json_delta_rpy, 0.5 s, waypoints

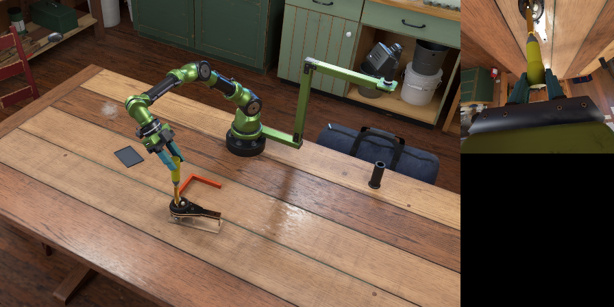R 509 -2 282, 0 65 -76, -100 0 0, 35. Camera 1486 705 1348, -67 -35 -65, -49 87 3

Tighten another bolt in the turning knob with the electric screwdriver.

{"arm": {"position": {"x": 0.6, "y": 0.2, "z": -6.6}, "rotation": {"roll": 0.1, "pitch": 0.0, "yaw": 0.0}, "grip": 0.26}}
